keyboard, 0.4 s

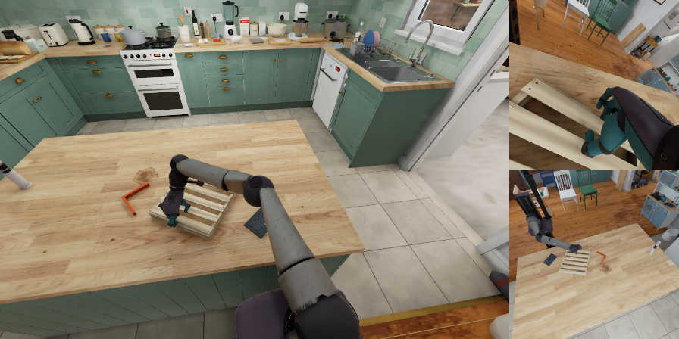R -306 737 441, 5 100 -2, -37 0 -93, 30, tips 17 15 107, 16 76 107, 6 43 74, -10 40 66, -21 39 59. Base. Camera 784, 0 71 70, 100 0 0

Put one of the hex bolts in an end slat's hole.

> r19 x2 thumb -1 2 0
